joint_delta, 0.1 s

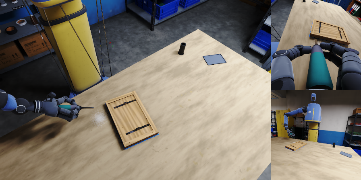R joints 29 70 -79 107 -13 18 113, 531 -271 114, 24 81 -53, 97 -17 18, 21, tips 0 -22 158, 15 20 159, -15 23 160. Torso joints 947. Base. Camera 1118 -336 954, -47 37 -80, 61 79 1

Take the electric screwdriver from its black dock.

R514517501525493492513485t500514493i500490496m500484491 B500500500
